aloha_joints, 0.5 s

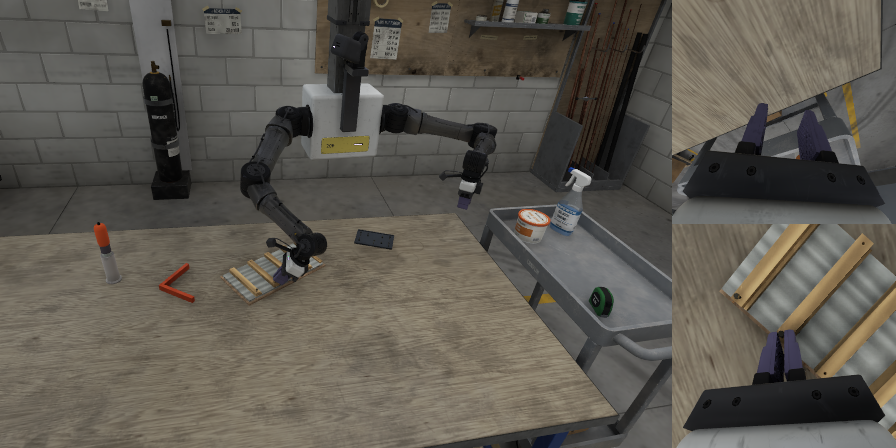R joints 76 33 -93 62 61 -102 -47, 615 -372 46, -18 -55 -82, -97 23 6, 6. L joints 75 68 -75 112 85 -93 90, 465 371 169, 0 0 -100, -73 68 0, 39. Torso joints 262. Base. Camera 1700 -562 969, -80 27 -54, 28 96 6
[1.314, 1.185, -1.307, 1.954, 1.489, -1.631, 1.573, 0.42, 1.318, 0.571, -1.619, 1.086, 1.073, -1.780, -0.814, 0.07, 0.262, 0.000, 0.000, 0.000]

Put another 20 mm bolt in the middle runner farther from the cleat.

[1.314, 1.185, -1.307, 1.954, 1.490, -1.631, 1.573, 0.42, 1.315, 0.580, -1.619, 1.092, 1.071, -1.777, -0.816, 0.05, 0.262, 0.000, 0.000, 0.000]
